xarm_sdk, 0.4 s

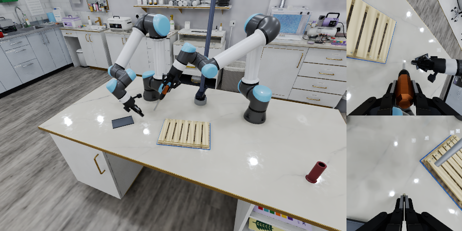R 392 -322 70, -26 45 -85, 46 84 30, 1. L 304 -153 259, 28 -43 -86, 43 -74 51, 29. Camera 1223 292 805, -73 -32 -60, -39 92 -3
right.set_servo_cartesian([392.1, -322.4, 69.6, 160.9, -25.3, 159.5])
right.set_gripper_position(13)
left.set_servo_cartesian([304.4, -153.1, 259.5, 149.4, -1.1, 30.9])
left.set_gripper_position(287)

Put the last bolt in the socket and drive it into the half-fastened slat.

right.set_servo_cartesian([378.4, -275.6, 75.7, 172.4, -46.7, 130.2])
right.set_gripper_position(0)
left.set_servo_cartesian([304.4, -152.8, 260.1, 149.3, -1.1, 30.9])
left.set_gripper_position(100)
